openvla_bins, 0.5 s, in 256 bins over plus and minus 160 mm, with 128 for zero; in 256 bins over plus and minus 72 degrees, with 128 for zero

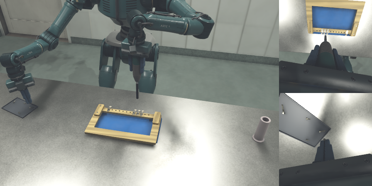R -521 35 1229, 18 85 50, 91 -33 24, 2. L -11 -100 1075, 1 79 61, -93 -22 29, 35. Base. Camera 832, 0 -80 -61

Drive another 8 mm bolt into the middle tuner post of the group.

193 127 125 100 80 87 0 128 128 128 128 128 128 2 128 128 128
